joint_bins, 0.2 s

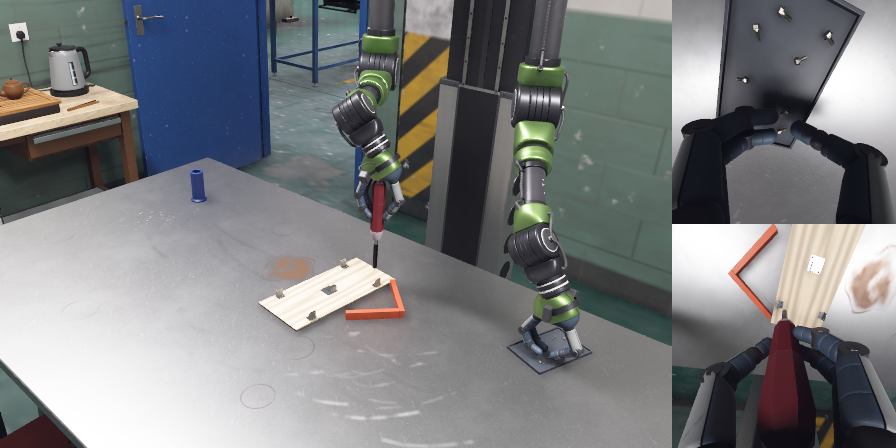R joints -30 -4 99 38 -83 105, 375 22 197, 0 -1 -100, 24 -97 1, 19, tips 0 -18 145, 12 18 146, -12 17 146. L joints 31 -2 64 -48 -43 -95, 357 454 14, 4 2 -100, 10 99 2, 12, tips 0 15 129, 12 -14 131, -12 -14 130. Torso joints 827. Base. Camera 1408 800 836, -67 -59 -46, -67 75 2

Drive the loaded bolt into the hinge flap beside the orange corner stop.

127 129 124 128 131 124 8 128 128 128 128 128 128 128 128 128 128 128 128 128 128 128 24 128 128 128 128 128 128 128 128 128 128 128 128 128
